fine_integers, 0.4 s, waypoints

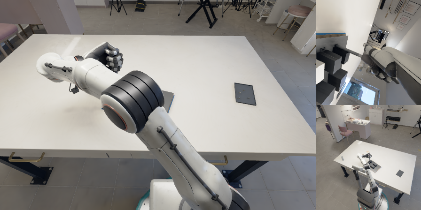R 602 287 158, 1 -95 -30, 100 2 -3, 0, tips 93 135 113, 30 45 98, 7 45 82, -17 46 76, -41 59 63. Base. Head 0 50. Camera 18 158 592, 64 0 -77, 0 -100 0
60205,28723,15807,14014,14608,-10582,0,9258,13538,11271,3012,4548,9766,750,4543,8157,-1676,4579,7635,-4141,5945,6346,0,0,0,4,8742

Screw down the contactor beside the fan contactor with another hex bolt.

60185,28727,15520,13963,14472,-10658,0,9111,13565,11353,3043,4581,9277,777,4856,8136,-1699,4819,7351,-4137,5946,6364,0,-5,0,10,8747
